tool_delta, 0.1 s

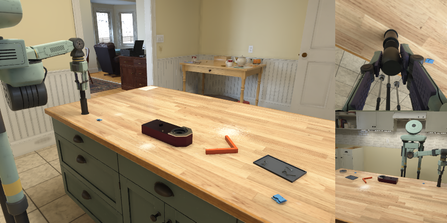R -515 291 1344, 0 100 0, 97 0 -23, 30. Base. Camera 1222, 0 32 95, 100 1 0

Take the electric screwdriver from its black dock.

R500500499500500500471
